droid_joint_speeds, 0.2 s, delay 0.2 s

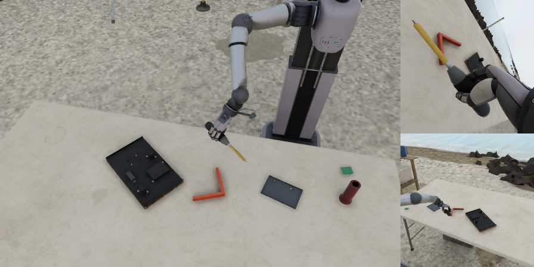R joints 103 57 43 79 58 44 -106, 558 -413 121, -9 -14 -99, 86 -51 -1, 26, tips 14 23 104, 17 62 105, 3 61 106, -11 62 102. Torso joints 828. Base. Camera 1410 -299 1125, -64 -15 -76, -21 98 -1

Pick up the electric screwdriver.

[0.03, -0.43, -0.25, 0.08, -0.40, 0.63, -0.27, 0.87, 0.000, 0.000, 0.000, 0.000, 0.000, 0.000, 0.000, 0.000, 0.000, 0.000, 0.000, 0.000, -0.012, 0.000, 0.000, 0.00]
